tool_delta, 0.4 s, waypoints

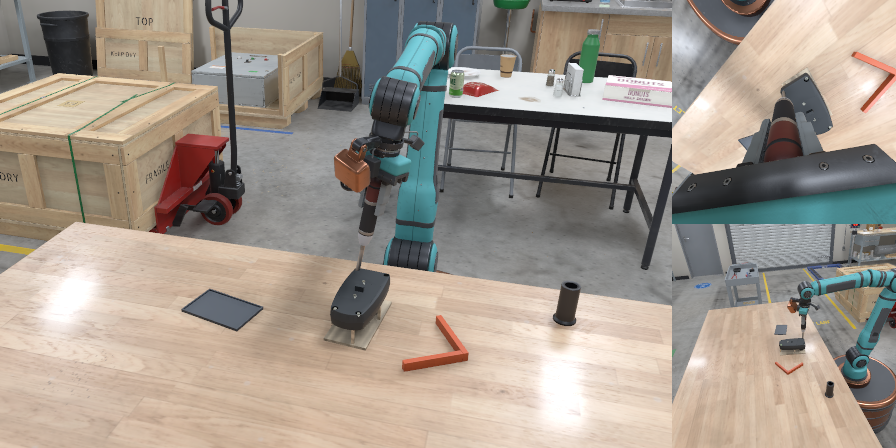R 80 553 1204, -16 99 3, 74 14 -66, 33. Camera 787, 1 44 90, 100 -1 0

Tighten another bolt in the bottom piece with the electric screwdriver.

R487477493486508500467
